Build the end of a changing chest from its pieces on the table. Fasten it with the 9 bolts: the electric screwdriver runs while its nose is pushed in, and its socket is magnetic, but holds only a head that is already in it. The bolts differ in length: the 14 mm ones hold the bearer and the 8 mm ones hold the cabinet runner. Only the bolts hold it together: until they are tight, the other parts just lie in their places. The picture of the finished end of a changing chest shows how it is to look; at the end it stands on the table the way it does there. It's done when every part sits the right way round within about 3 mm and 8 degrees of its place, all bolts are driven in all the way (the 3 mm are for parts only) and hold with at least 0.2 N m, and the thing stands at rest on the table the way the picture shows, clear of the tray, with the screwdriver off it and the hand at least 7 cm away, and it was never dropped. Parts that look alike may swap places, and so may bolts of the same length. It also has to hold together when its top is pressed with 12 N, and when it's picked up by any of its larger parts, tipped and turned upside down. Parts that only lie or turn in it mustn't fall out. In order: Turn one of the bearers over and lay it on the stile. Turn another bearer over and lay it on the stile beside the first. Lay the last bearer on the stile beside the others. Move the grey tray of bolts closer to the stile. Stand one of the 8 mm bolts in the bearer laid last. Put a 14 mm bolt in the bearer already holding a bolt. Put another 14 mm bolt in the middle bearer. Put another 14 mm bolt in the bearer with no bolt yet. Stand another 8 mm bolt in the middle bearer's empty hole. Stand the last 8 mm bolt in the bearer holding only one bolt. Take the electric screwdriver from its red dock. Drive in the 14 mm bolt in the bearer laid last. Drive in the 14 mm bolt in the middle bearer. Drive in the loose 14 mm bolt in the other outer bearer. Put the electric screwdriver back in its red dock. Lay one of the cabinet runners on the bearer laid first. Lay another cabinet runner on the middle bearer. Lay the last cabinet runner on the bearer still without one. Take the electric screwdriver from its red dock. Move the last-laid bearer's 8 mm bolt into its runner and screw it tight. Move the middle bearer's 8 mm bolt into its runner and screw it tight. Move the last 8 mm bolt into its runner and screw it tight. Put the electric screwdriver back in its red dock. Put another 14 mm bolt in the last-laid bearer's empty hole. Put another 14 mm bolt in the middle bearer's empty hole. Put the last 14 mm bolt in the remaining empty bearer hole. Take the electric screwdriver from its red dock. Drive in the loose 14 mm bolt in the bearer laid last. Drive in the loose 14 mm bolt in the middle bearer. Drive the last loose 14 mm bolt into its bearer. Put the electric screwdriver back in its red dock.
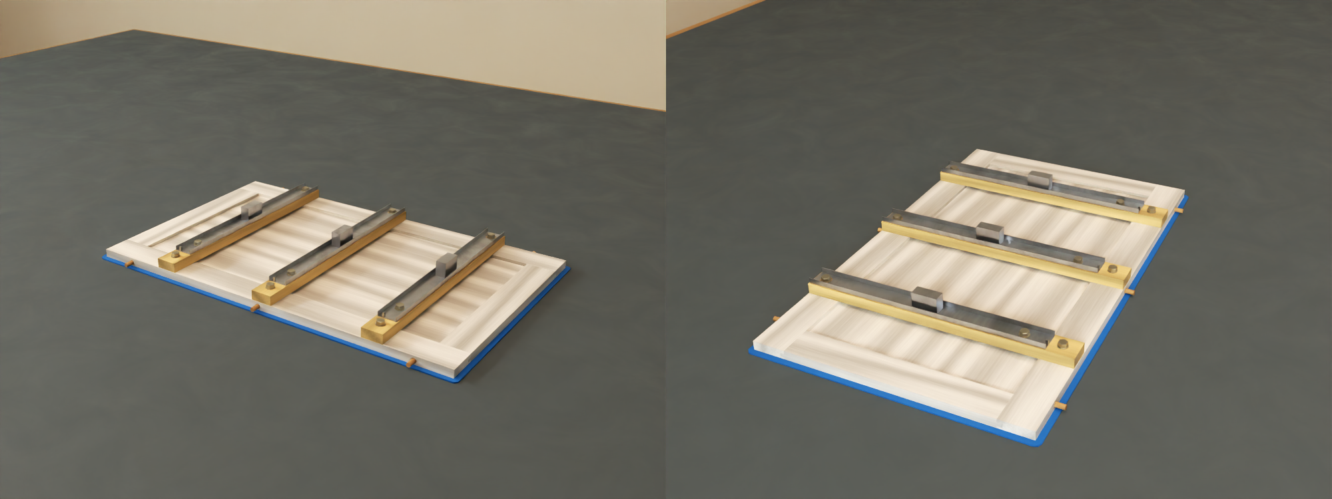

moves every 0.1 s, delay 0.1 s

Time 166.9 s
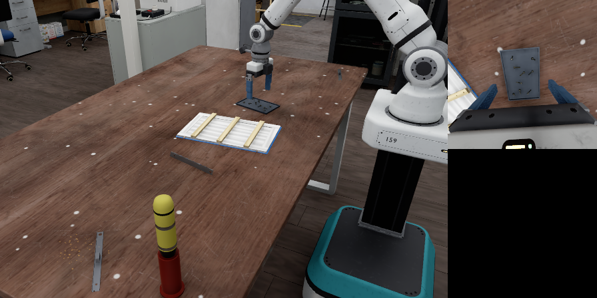C530 R534635591501600500566499576110e586510553

R498497507501483491482
R498498508501479488500
R498499508500480487477
R498499507500482487500
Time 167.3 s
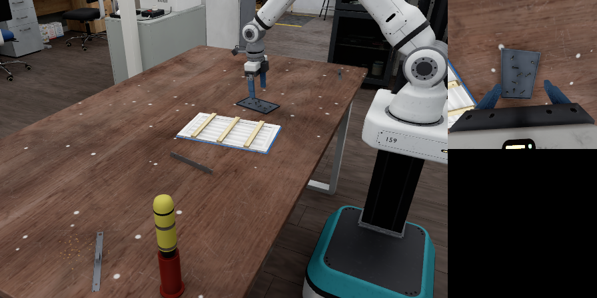C530 R533634593514599503545492589087e583513553

R499501507500484488480
R499501506501485489500
R499501506501485489480
R498501505500486489500
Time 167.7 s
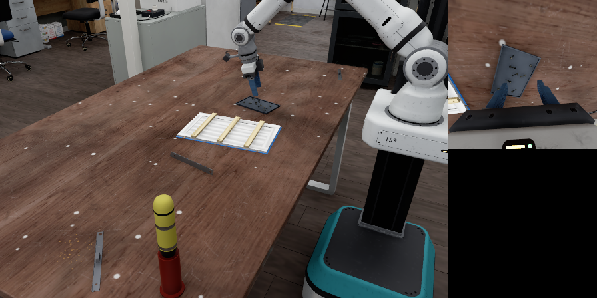C530 R533635596529596508522486596058e577519553

R498502505500487488480
R498502506500487488500
R498501506500486487481
R498501507500486485500
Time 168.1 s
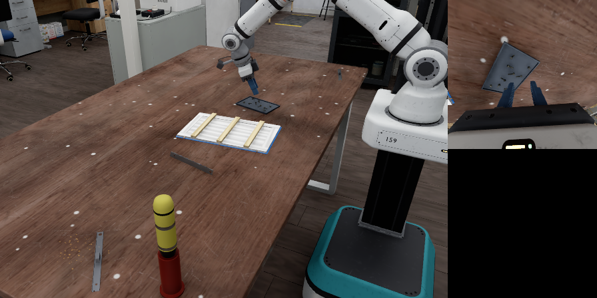C530 R532635598542590514501484599030e572526553

R497502507501485482488
R497504508501483479500
R498506509500482476500
R499508509500483474500
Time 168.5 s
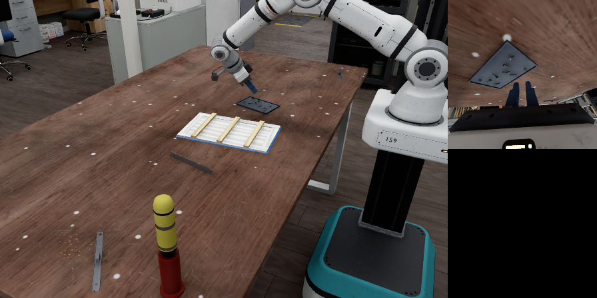C530 R531636601560576526474487596013e564536552

R499510509501486475500
R499511507501490481500
R499509505501494488500
R500505502
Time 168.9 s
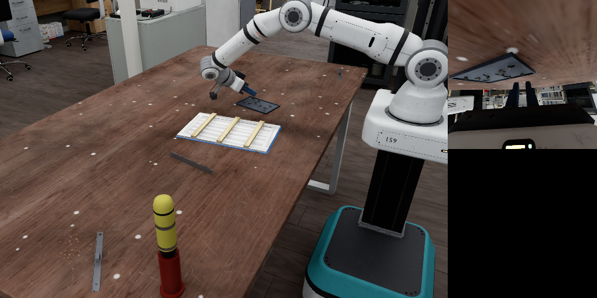C530 R531641605574555538455498589013e557554551

hold
R500500500500500500500
hold
hold
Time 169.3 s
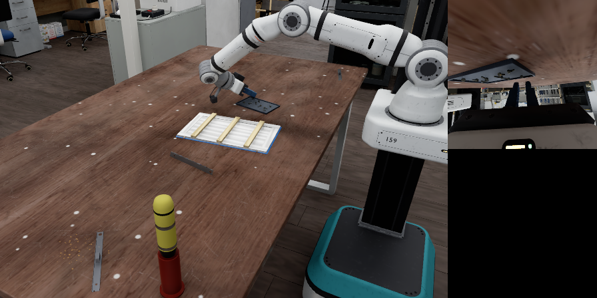C530 R530641605575553539454499589013e556557551

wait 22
R500500500500501500500
R501502500500504500500
R501504500500506500500
R501505499500508500500
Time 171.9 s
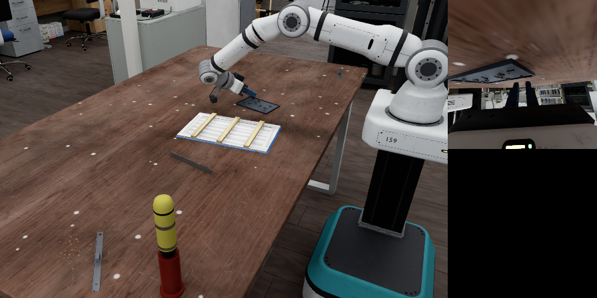C530 R531642605576553538456499590013e555558551

R501505499500507500500
R500505500500505500500
R500505500
R500503500
